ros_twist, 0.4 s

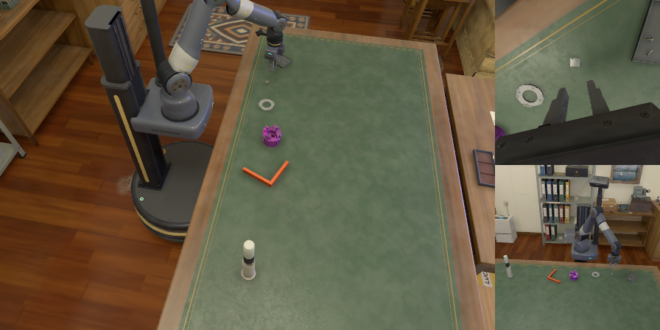R 414 288 107, 0 0 -100, 20 98 0, 33. Base. Camera 552 -1080 1205, -11 58 -80, 98 19 0

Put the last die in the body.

twist: {linear: {x: -0.007, y: 0.001, z: -0.014}, angular: {x: -0.13, y: -0.09, z: -0.08}}
gripper: {position: 0.033}
cmd_vel: {linear: {x: 0.000, y: -0.001}, angular: {z: 0.002}}
